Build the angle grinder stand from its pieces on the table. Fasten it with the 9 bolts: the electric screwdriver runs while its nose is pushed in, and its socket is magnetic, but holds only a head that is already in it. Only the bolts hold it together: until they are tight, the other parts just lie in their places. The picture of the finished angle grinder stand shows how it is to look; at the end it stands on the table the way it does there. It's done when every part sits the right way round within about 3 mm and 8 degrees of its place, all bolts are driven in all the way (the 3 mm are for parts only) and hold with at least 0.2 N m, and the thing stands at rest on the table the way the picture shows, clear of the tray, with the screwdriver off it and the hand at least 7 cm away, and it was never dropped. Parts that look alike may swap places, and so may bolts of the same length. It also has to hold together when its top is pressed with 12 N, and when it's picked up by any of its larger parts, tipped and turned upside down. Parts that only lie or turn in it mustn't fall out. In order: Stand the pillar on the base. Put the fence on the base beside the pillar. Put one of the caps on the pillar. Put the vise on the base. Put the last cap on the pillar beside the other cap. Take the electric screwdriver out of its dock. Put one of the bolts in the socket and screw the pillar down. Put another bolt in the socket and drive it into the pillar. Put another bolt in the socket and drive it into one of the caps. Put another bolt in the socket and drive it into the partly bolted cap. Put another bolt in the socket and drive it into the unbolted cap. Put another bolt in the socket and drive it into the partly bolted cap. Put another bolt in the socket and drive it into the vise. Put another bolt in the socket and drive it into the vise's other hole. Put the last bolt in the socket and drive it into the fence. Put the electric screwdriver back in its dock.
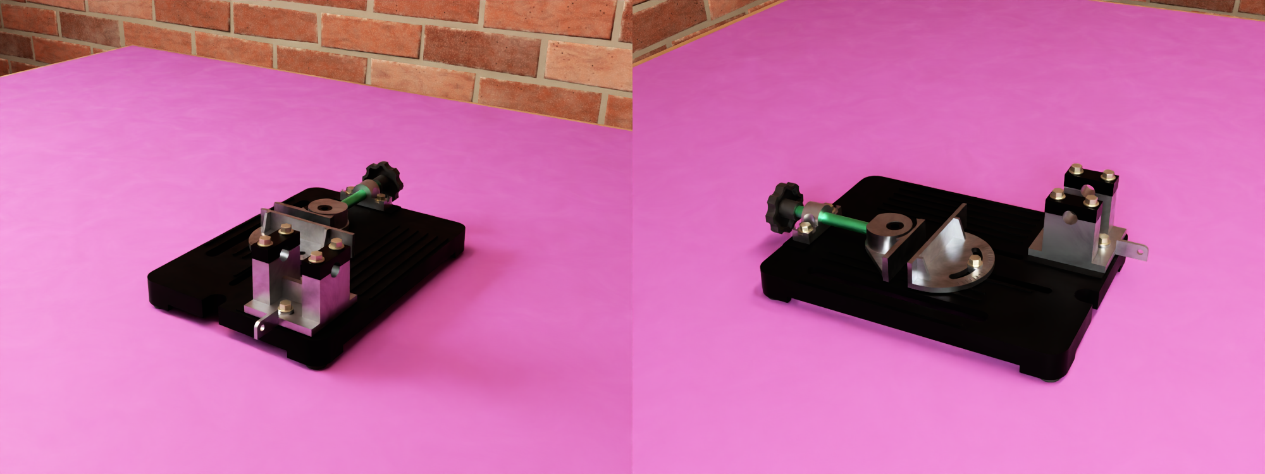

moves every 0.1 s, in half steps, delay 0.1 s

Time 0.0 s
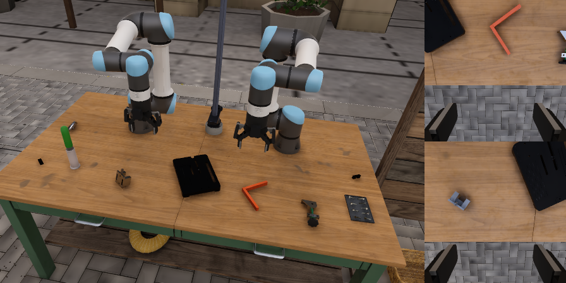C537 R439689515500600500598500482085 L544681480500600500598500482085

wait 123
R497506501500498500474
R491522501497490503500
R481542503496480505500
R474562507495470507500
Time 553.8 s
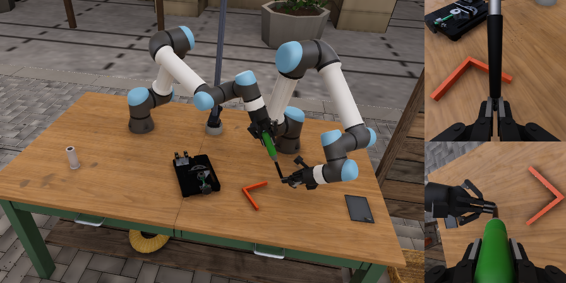C537 R567700518541587471419549532033 L588739503437563546558500581004

hold
hold
hold
hold
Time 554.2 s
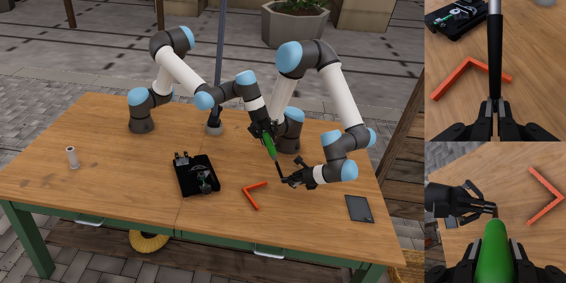C537 R568700518541586470419549532033 L588739503437563546558500581005

hold
hold
hold
hold
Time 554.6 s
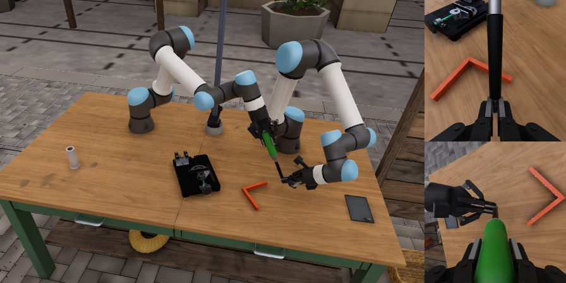C537 R568700518541586470419549532033 L588739503437563546559500581005

hold
hold
hold
hold
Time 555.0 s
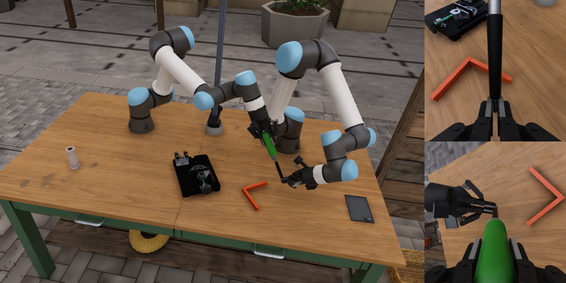C537 R568700518541586470419549532033 L588739503437563546558500581005

hold
hold
hold
hold
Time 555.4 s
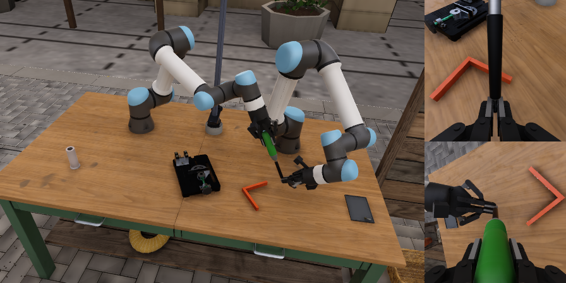C537 R568700518541586470419549532033 L588739503437563546558500581004

hold
hold
hold
hold
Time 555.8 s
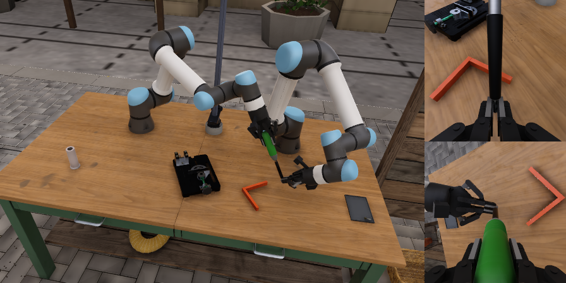C537 R568700518541586470419549532033 L588739503437562546558500581005

hold
hold
hold
hold
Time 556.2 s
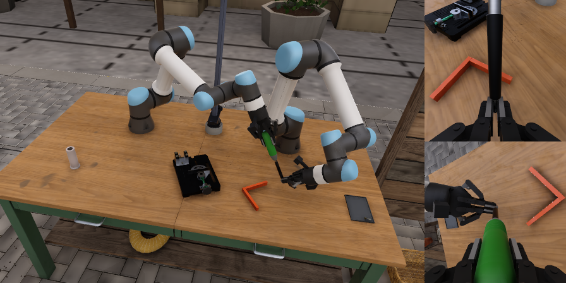C537 R567700518541586470419549532033 L588739503437562546558500581005

hold
hold
hold
hold
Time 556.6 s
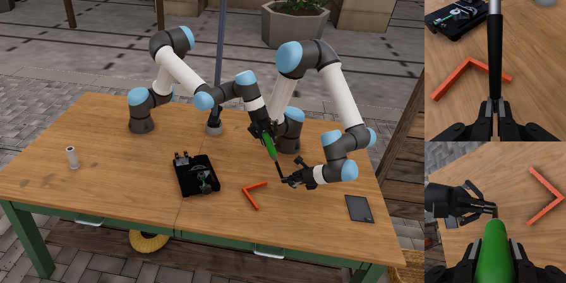C537 R567700518541586470419549532033 L588739503437562546558500581005

hold
hold
hold
hold
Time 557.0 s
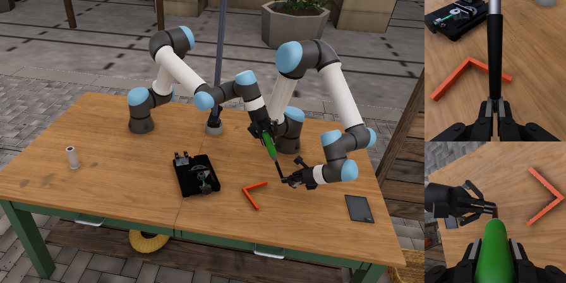C537 R567700518541586470419549532033 L588739503437562546558500581005

hold
hold
hold
hold
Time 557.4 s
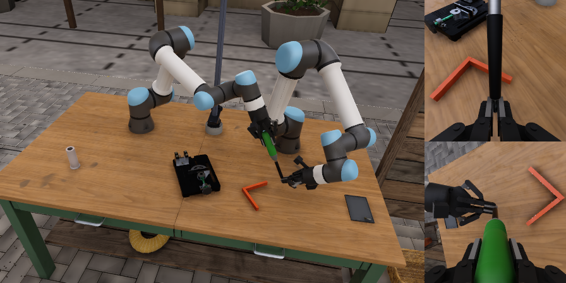C537 R567700518541586470419549532033 L588739503437562546558500581004

hold
hold
hold
hold
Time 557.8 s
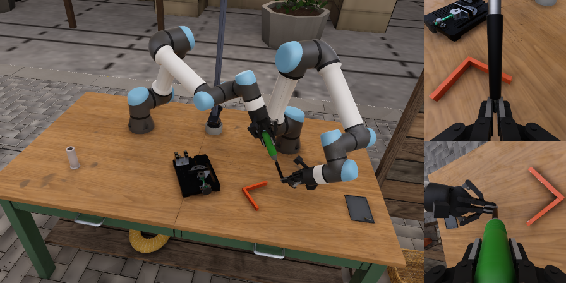C537 R567700518541586470419549532033 L588739503437563546558500581005

hold
hold
hold
hold
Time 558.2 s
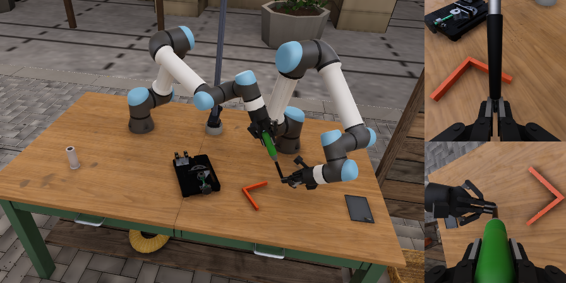C537 R567700518541586470419549532033 L588739503437562546558500581005

hold
hold
hold
hold
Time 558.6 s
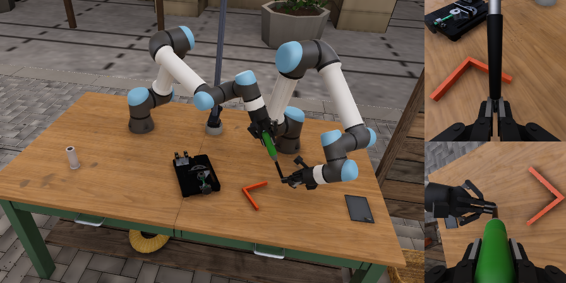C537 R567700518541586470419549532033 L588739503437562546558500581004

hold
hold
hold
hold
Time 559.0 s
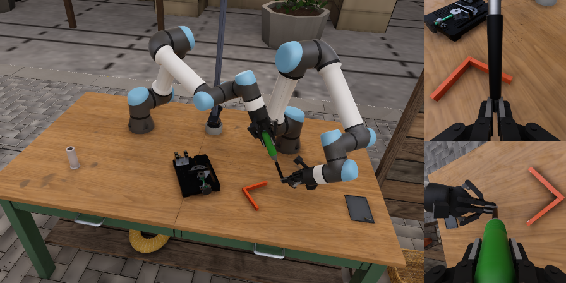C537 R568700518541586470419549532033 L588739503437562546558500581005

hold
hold
L497498501500500500514
R502508501500502500500 L498498499502500501511
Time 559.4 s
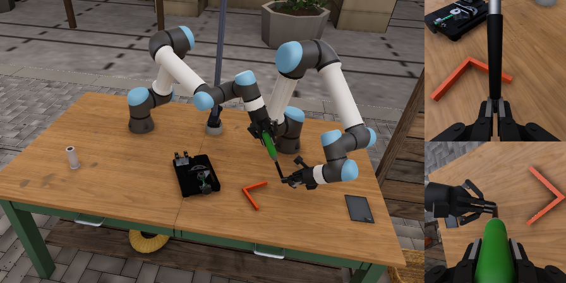C537 R567700518541586471419549532033 L588739503437563545558500581005

L500498500
hold
hold
L500500500
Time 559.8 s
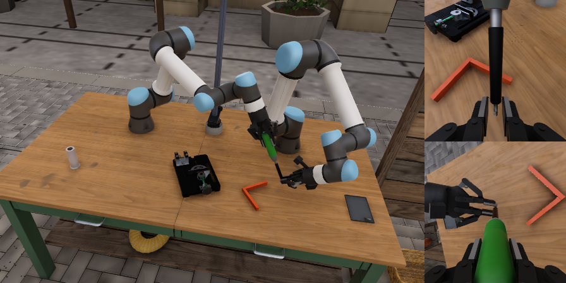C537 R568701518541586471419549533033 L588739503436562546558499581017

R497492501 L503498499
R494488504 L509492495
R489478506500500500500 L515484489
R481466510501500503500 L525476482
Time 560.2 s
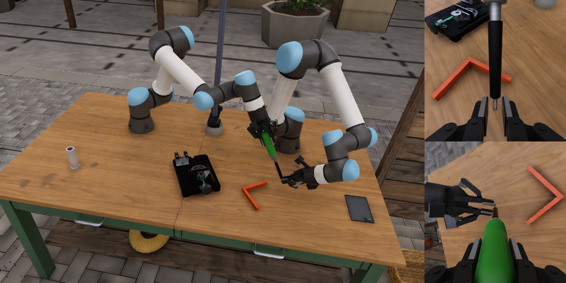C537 R566699518541587471419549533033 L590737502436562546558500581017

R463458507505502504500 L540474475498498495500
R441462502510504508500 L559476470497496486500
R418472495513506512500 L577486469496494479500
R404478487514508514500 L591502467491492475500
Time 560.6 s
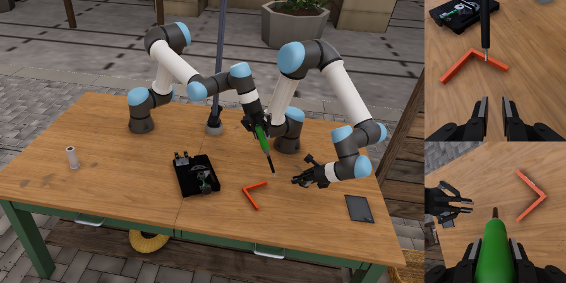C537 R554692519535590475418542538033 L602732495441569542555496583017

R397486482515508517500 L597516468490492472500
R396494480516508519500 L598522470490492470500
R394502479516510519500 L597528472489490470494
R393508476514510519500 L601530474487488467500
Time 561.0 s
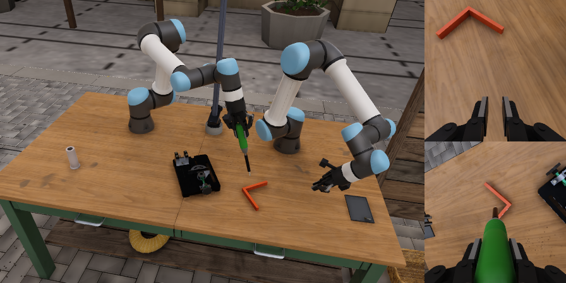C537 R535690516524596483416529546033 L620736489452581534549493587017

R396512475515508517500 L598532475487488469500
R398514474514508519500 L598532475485490468500
R404520476514510519500 L597532474485490468500
R412526478512508518500 L595532472484488470500
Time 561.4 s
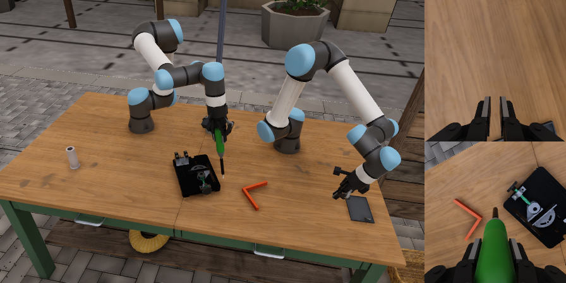C537 R510694511510599493417512554033 L644743483471594521539492592011

R428534482511506515500 L597536472484486470500
R451538489508506512500 L597536472483488472500
R471536493505504509500 L593532473484488474500
R488528497502502505500 L586528479486488475500
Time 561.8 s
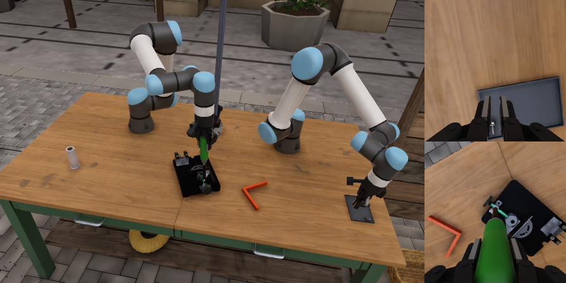C537 R499702508501600499419501558033 L665750477488599508528496596011

R496520499 L572522482487490480500
R500516500 L554518485489494485500
R500512500 L532512489494496489500
L513508494
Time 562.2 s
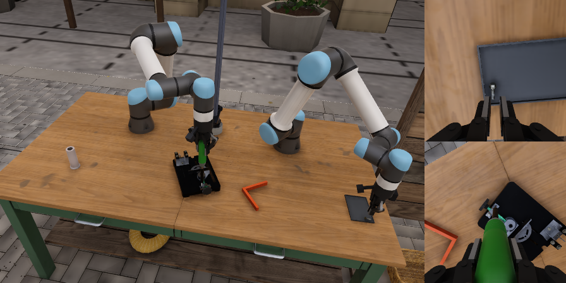C537 R498706508500600499419500558033 L677754473499600501523499597011

R500500500
L500500500
hold
hold
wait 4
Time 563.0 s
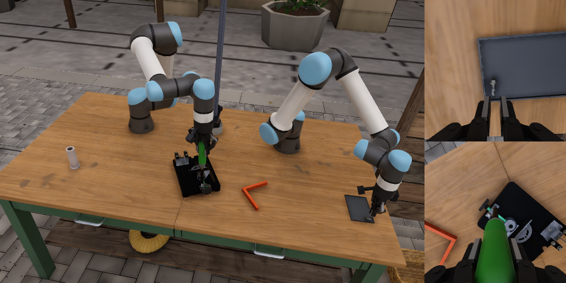C537 R498706508500600499419500558033 L678754473500600500523500597011

hold
hold
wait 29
R499502502
R499504502
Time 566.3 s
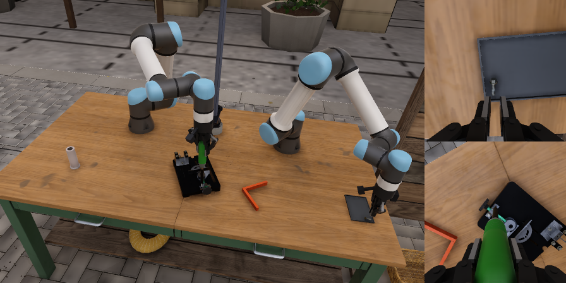C537 R498706508500600500419500558033 L678754473500600500523500597011

R499506502
R500506500
R500506500
R500508500
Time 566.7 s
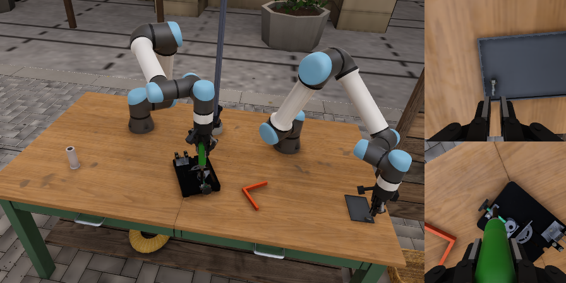C537 R498708508500600499419500558033 L678754473500600500523500597011

R501508498
R501508498
R500506500
R500506500
